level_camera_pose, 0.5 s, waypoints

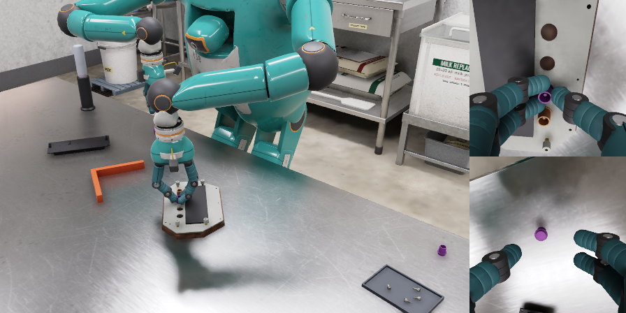R -230 538 1289, 0 100 0, 55 1 -83, 47, tips 0 -33 145, 12 31 147, -12 31 147. L -130 576 904, 4 100 2, -99 4 -10, 2, tips 0 11 145, 12 -6 146, -12 -10 147. Base. Camera 608, 0 47 88, 100 1 0
R443635572500600500555501417047t500500500i500500500m500500500 L467644476504600502401504490002t500500500i500500500m500500500 B500500500

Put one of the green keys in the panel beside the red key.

R443635572500600500555501417048i500500501m500500501 L467644476504600502401504490011t500505500i500494500m500493500
